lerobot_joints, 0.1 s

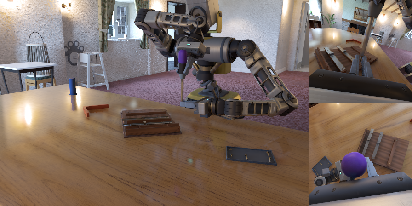R joints 119 -3 -94 96 90 -92 109, 399 81 1000, 50 -10 -86, -19 -98 0, 29. L joints 19 44 -27 101 128 -63 100, 401 95 866, 0 -100 -8, -100 0 0, 10. Torso joints 313. Base. Camera 1312 636 1151, -77 -59 -26, -61 79 0
{"right_j1.pos": 119.3, "right_j2.pos": -3.4, "right_j3.pos": -93.8, "right_j4.pos": 96.0, "right_j5.pos": 89.5, "right_j6.pos": -92.0, "right_j7.pos": 109.2, "right_grip.pos": 26, "left_j1.pos": 18.7, "left_j2.pos": 43.7, "left_j3.pos": -27.1, "left_j4.pos": 101.3, "left_j5.pos": 128.5, "left_j6.pos": -63.4, "left_j7.pos": 100.2, "left_grip.pos": 9, "t1.pos": 312.8, "forward.pos": 0.0, "left.pos": 0.0, "turn_left.pos": 0.0}

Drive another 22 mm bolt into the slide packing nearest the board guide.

{"right_j1.pos": 119.5, "right_j2.pos": -3.3, "right_j3.pos": -93.6, "right_j4.pos": 95.9, "right_j5.pos": 89.7, "right_j6.pos": -92.2, "right_j7.pos": 109.0, "right_grip.pos": 0, "left_j1.pos": 18.7, "left_j2.pos": 44.9, "left_j3.pos": -26.5, "left_j4.pos": 100.8, "left_j5.pos": 128.8, "left_j6.pos": -64.5, "left_j7.pos": 99.7, "left_grip.pos": 9, "t1.pos": 312.9, "forward.pos": 0.0, "left.pos": 0.0, "turn_left.pos": 0.0}
